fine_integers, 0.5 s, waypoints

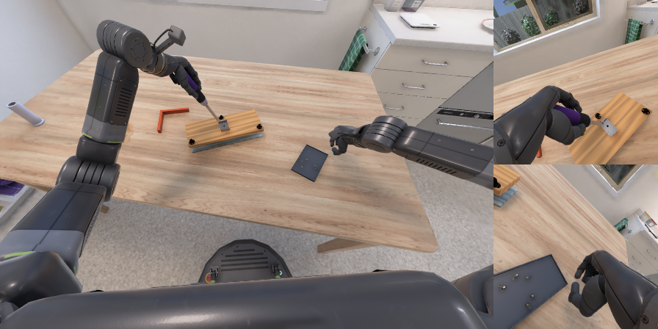R 471 -353 57, 0 0 -100, 99 -12 0, 1, tips 17 36 106, 18 59 108, 7 44 74, -10 40 66, -21 39 60. L 614 132 221, 1 -34 -94, -100 5 -3, 23, tips 16 -27 124, 24 -63 125, 7 -65 124, -10 -43 57, -22 -42 51. Base. Head -3 53. Camera 109 -6 555, 53 -3 -85, -6 -100 0
47127,-35255,5690,-23531,-20760,-53,59,1713,3561,10603,1825,5869,10779,652,4371,7428,-995,4020,6608,-2115,3871,5961,61406,13160,22097,19893,-20968,3768,2262,1603,-2672,12390,2369,-6325,12478,657,-6545,12411,-1027,-4264,5681,-2178,-4175,5067,0,0,0,-590,9224

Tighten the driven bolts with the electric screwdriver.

47117,-35216,5697,-23527,-20757,-44,78,1717,3542,10608,1819,5865,10777,649,4371,7437,-995,4025,6580,-2100,3864,5957,61019,10088,22691,20226,-21757,2269,787,1656,-4959,11670,2205,-5379,12123,617,-5645,12073,-1016,-4248,5632,-2128,-4128,5089,-10,-5,-1,-592,9224
